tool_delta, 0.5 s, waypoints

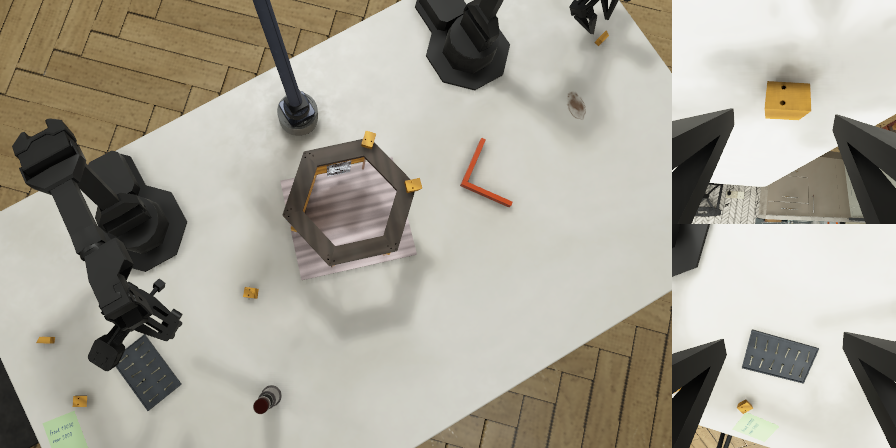R -344 1146 42, -1 100 -3, 87 -1 -50, 66. L 675 1362 775, 43 79 -44, 72 0 70, 56. Camera 1414, 0 98 19, 100 0 0

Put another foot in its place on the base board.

R500500500500500500500 L500499541501499499487
